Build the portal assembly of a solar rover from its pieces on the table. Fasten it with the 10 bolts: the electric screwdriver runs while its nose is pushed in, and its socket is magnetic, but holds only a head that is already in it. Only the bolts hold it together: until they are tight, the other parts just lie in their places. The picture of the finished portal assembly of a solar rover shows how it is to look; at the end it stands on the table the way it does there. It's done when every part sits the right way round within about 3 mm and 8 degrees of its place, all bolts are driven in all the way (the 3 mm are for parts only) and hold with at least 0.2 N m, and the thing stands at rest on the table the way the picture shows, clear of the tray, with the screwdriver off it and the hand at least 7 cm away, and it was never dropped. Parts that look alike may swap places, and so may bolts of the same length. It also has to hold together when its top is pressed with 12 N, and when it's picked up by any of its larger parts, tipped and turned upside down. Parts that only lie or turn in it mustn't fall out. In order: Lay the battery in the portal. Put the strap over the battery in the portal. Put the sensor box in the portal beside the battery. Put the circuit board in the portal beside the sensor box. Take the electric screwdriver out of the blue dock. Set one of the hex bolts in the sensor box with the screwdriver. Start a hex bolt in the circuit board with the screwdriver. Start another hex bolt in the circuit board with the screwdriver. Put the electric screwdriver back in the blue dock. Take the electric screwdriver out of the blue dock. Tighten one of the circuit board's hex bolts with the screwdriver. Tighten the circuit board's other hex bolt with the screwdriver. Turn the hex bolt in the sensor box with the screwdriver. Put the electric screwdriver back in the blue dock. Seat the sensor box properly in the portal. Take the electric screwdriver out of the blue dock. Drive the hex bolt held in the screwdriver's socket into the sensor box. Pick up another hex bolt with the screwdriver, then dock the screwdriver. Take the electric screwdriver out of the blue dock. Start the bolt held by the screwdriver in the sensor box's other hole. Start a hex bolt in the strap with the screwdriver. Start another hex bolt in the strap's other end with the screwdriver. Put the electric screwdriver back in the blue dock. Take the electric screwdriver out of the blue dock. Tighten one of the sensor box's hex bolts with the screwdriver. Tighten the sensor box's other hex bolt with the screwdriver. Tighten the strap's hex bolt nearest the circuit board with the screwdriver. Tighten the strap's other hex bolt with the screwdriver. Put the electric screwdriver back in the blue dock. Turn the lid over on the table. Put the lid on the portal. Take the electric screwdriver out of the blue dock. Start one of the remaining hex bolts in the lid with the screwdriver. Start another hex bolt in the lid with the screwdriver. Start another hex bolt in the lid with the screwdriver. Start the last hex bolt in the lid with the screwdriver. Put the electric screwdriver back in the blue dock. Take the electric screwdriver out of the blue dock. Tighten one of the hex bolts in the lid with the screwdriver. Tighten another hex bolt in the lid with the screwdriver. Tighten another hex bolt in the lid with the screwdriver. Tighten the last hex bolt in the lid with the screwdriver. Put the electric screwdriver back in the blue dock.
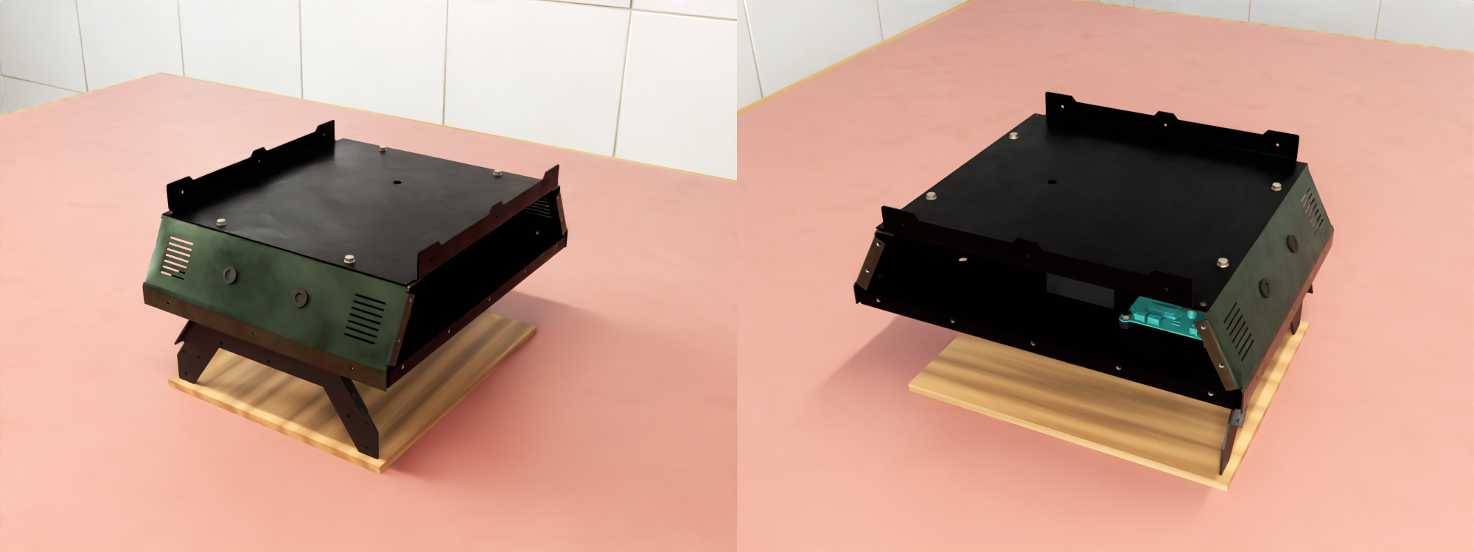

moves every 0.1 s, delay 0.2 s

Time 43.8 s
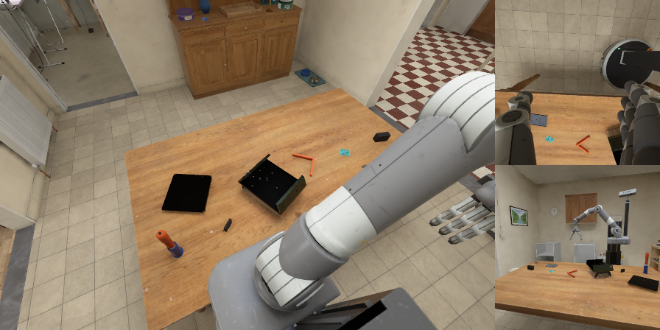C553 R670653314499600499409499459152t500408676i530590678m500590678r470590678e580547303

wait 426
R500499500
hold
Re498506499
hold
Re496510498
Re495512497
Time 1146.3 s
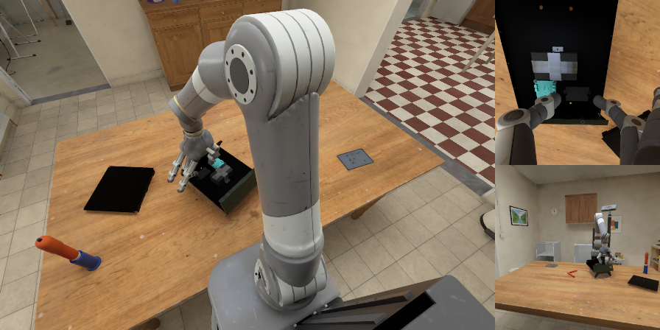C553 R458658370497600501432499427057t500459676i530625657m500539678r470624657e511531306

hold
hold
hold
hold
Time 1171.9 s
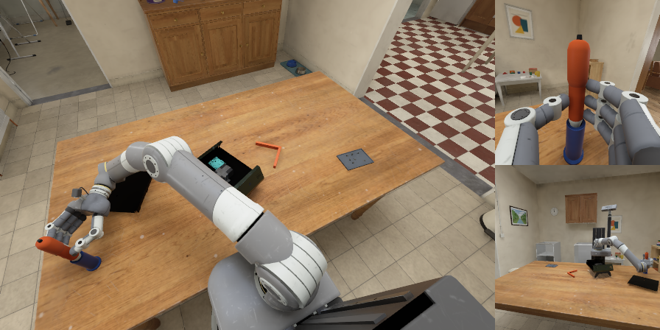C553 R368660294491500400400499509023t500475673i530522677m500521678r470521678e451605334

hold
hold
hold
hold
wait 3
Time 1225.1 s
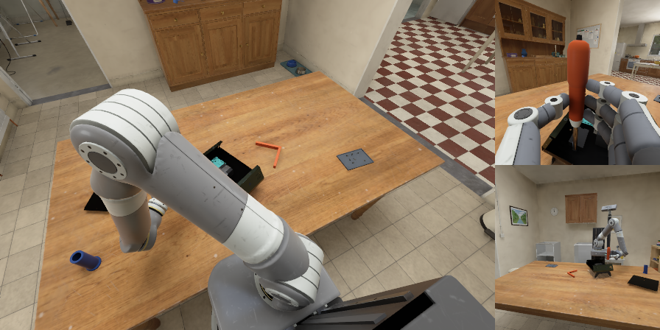C553 R450643363534499594594501466023t500475675i530522678m500521678r470522678e462551299

hold
hold
hold
hold
hold
hold
hold
hold
hold
hold
Rm500485495
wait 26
R501502501
R501503501
hold
hold
hold
hold
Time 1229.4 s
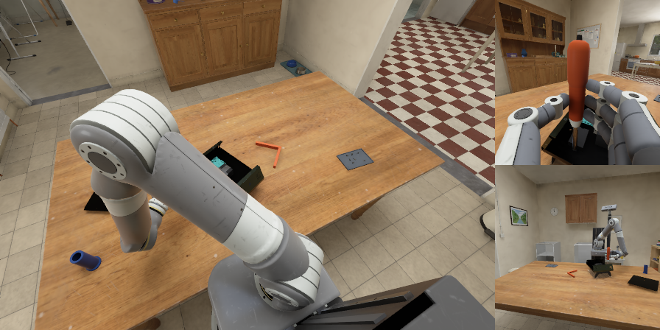C553 R450644363534499594594501466023t500475675i530522678m500521678r470522678e462551299

hold
hold
hold
hold
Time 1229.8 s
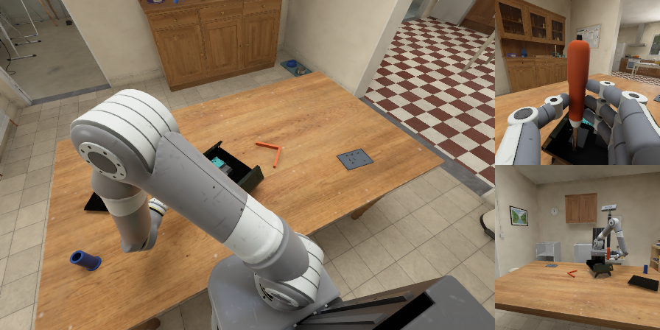C553 R450644363534499594594501466023t500475675i530522678m500521678r470522678e462551299

Rr500487496
hold
hold
hold
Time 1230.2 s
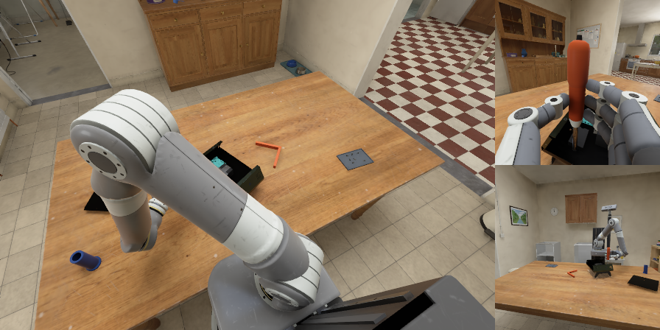C553 R450644363534499594594501466023t500475675i530522678m500521678r470522678e462551299

hold
hold
hold
hold
hold
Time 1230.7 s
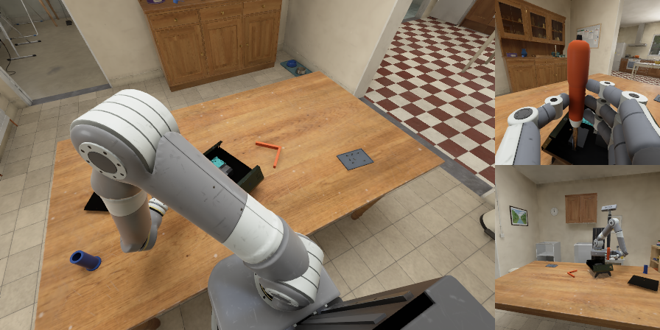C553 R450644363534499594594501466023t500475675i530522678m500521678r470522678e462551299

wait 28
R500499500
R500495500
R500491500
R499488499
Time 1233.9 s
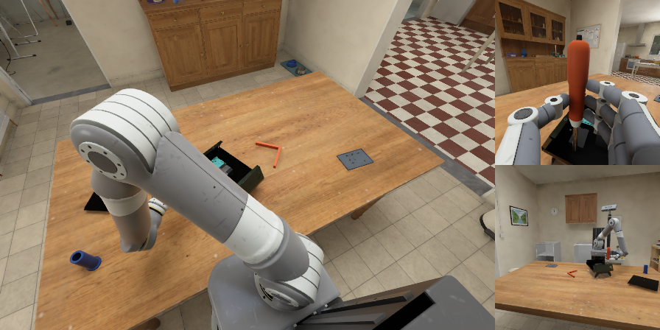C553 R450643363534500594594501466023t500475675i530522678m500521678r470522678e463551299

R499489498e508494499
R498490499m500485494
R499494500
hold
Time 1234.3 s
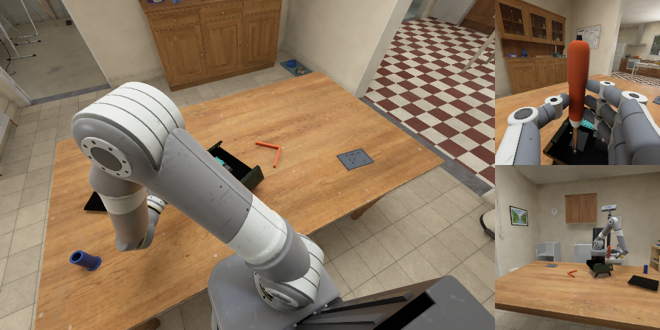C553 R450638363534500594594501466023t500475675i530522678m500521678r470522678e466548298

hold
hold
hold
hold
hold
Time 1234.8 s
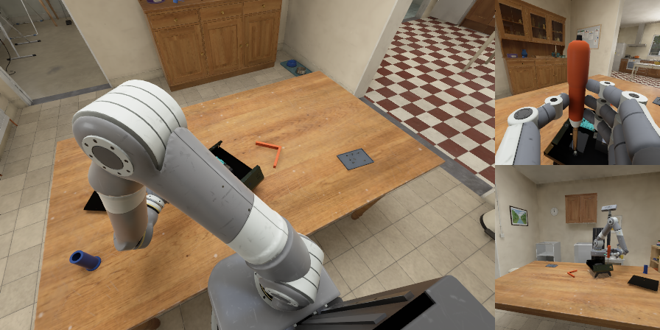C553 R450638363534500594594501466023t500475675i530522678m500521678r470522678e467547297

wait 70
Rt500522491
R500498500
R500492499
R500483498
R499473499
R499466500500501500500
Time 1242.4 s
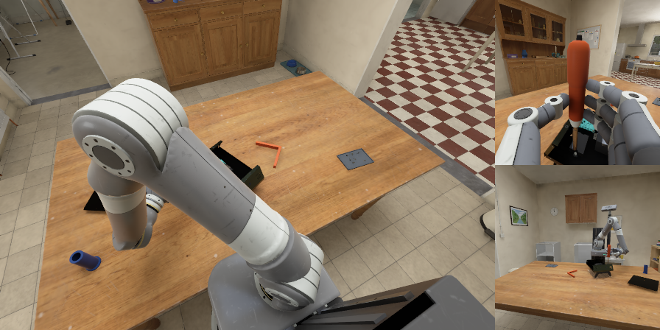C553 R450635362534500594594501466023t500475675i530522678m500521678r470522678e468546297

R508470503500505502500
R520480506499510504500
R528488510498513505500
R533492511498515506500
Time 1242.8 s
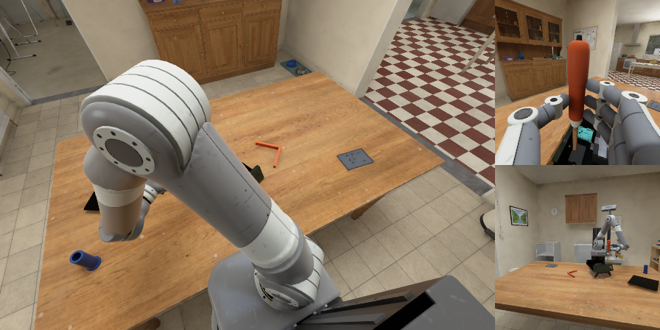C553 R452623363539501592592503461023t500475675i530522678m500521678r470521678e477539293

R535494512498517506500e514496510
R535494513498517506500
R536493514498517506500
R535491514498517507500
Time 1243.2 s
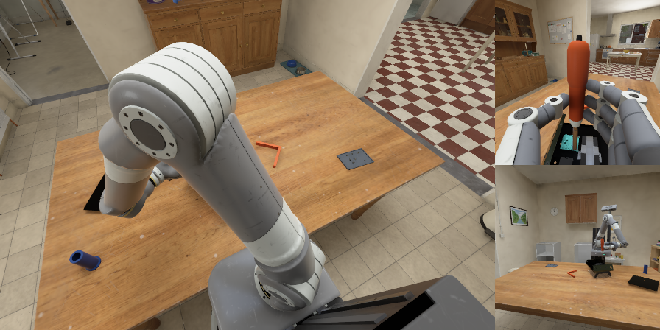C553 R467620368559509580580509440023t500475675i530522678m500521678r470521678e484536295

R534493512498517507500
R533496509498517506500
R531499506499516506500
R530502504500516507500
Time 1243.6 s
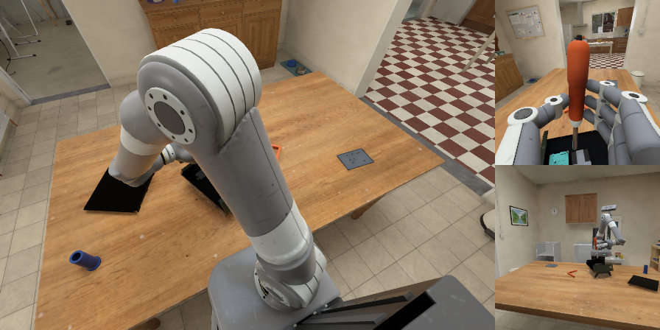C553 R483617373577518562560514421023t500475675i530522678m500521678r470521678e490534297

R529505502500517507500
R527506500500517506500
R526506499501517506500m500486495
R526506499501517507500
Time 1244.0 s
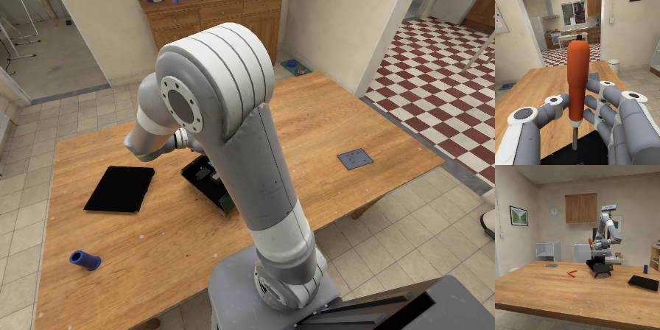C553 R498620374589528537533519407023t500475675i530522678m500521678r470521678e494534302

R527507499500517507500
R527508499500516507500
R526508499501516507500
R525507498501517506500
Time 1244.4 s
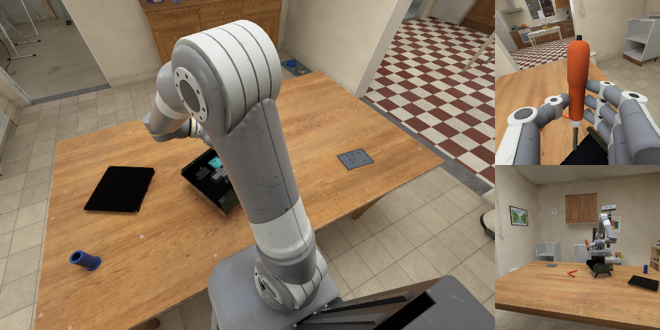C553 R508623373592536516509521403023t500475675i530522678m500521678r470522678e496534305

R522507498502517506500
R518507497502516506500
R517507497502516506500e510502512
R516508497503517506500
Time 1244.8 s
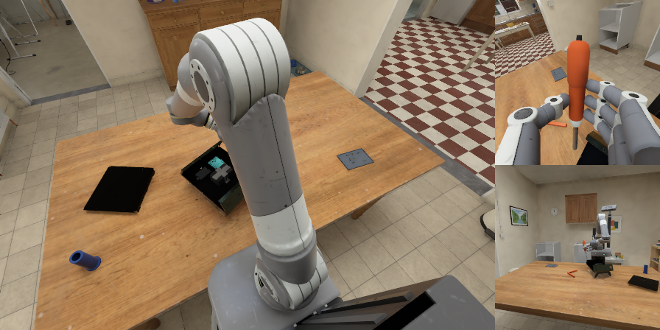C553 R518627371589545494482523405023t500475675i530522678m500521678r470521678e499535310

R517509498503517506500
R518509497503517506500
R518509497503516506500
R517509497502516506500
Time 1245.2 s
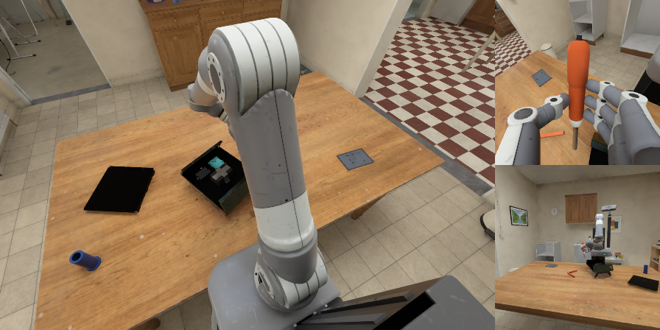C553 R525631370580554473455524414023t500475675i530522678m500521678r470522678e504536315

R515508497503517506500
R514508499504517505500
R514507500504517505500
R513506502503517505500
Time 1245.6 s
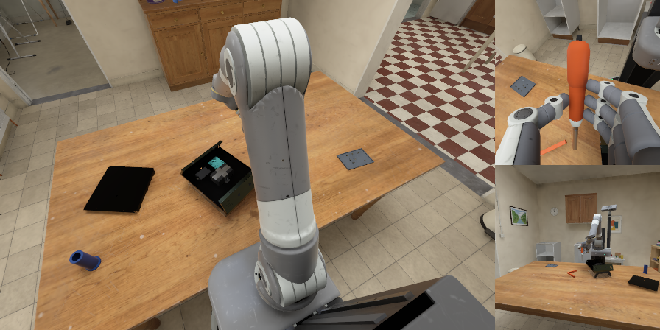C553 R532636368566562457432523430023t500475675i530522678m500521678r470521678e508537319

R512505502504517505500
R512505503504516504500
R512505502504517504500
R511506502504517504500
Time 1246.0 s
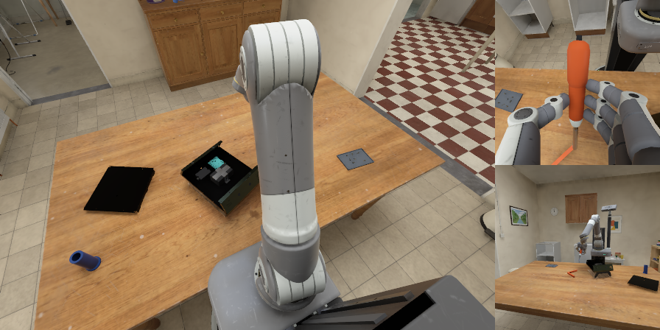C553 R537639369548569445415521452023t500475675i530522678m500521678r470521678e513538323

R512506501504517504500
R512506501505517505500
R512505502505516505500
R513503503504517504500
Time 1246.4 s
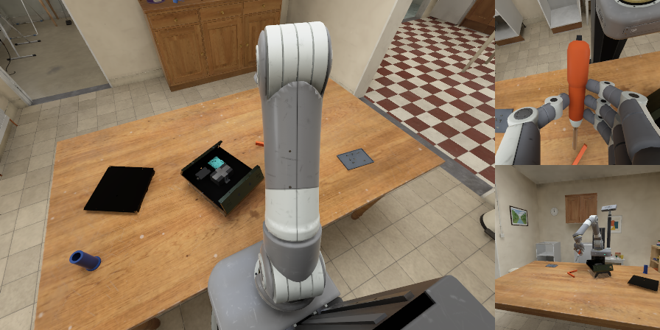C553 R542642370528575440404517477023t500475675i530521678m500521678r470521678e519540326

R515504505504517503500
R517505506505517503500
R517505506505517503500
R518505506505517503500
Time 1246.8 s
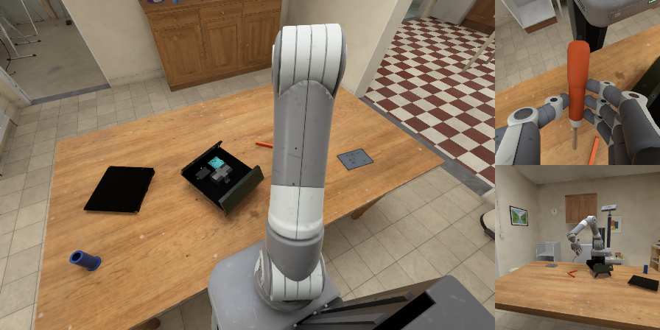C553 R548645372507580440401512504023t500475675i530521678m500521678r470521678e525541328

R518506507505517503500
R518506507505517503500
R517505507505517503500
R517505507505517503500
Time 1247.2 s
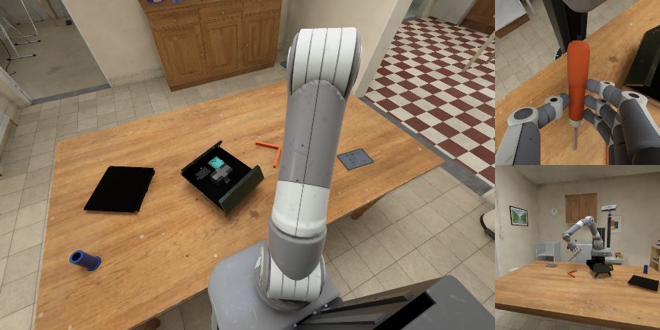C553 R555648375488584447405506531023t500475675i530521678m500521678r470521678e531543330

R519506507505517503500
R521507507505517503500
R524509507505517502500
R526510506505517502500
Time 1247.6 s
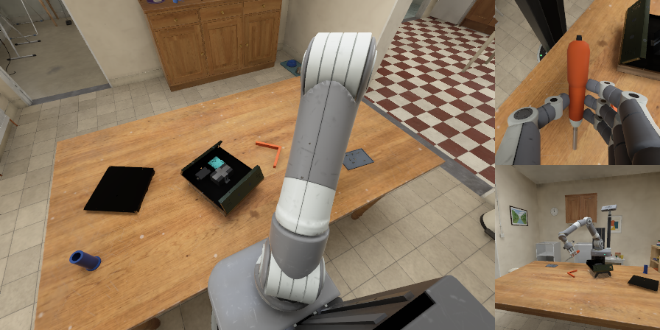C553 R563651379471586458417499555023t500475675i530521678m500521678r470521678e538544331

R528511506505517502500
R529512507505517502500r500487495
R529512507506517502500
R529511507506518502500
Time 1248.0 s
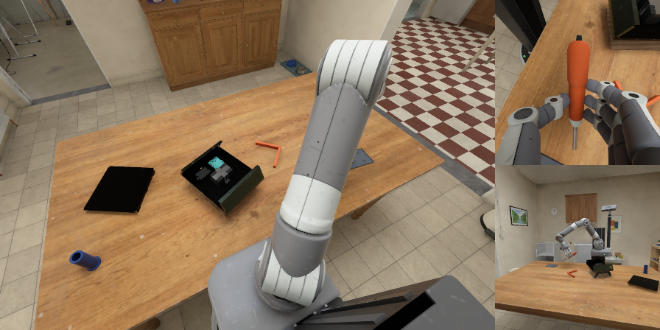C553 R575656382459588474434492575023t500475675i530521678m500521678r470521678e546548333

R528510507505517502500
R528510507505517502500
R527511506505516502500
R525511505505515501500
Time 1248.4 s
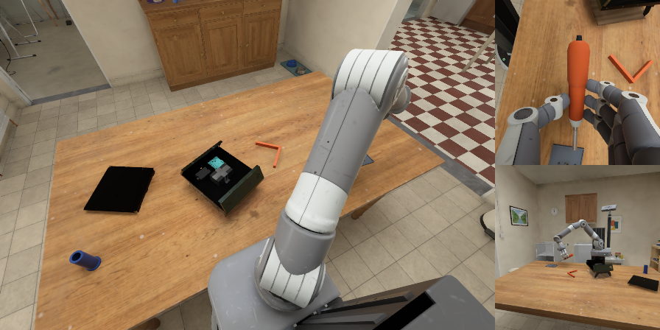C553 R588661386452587492456484589022t500475675i530521678m500521678r470521678e555552334

R517514503504511501500
R508517501502506500500
R502516500
R500513500
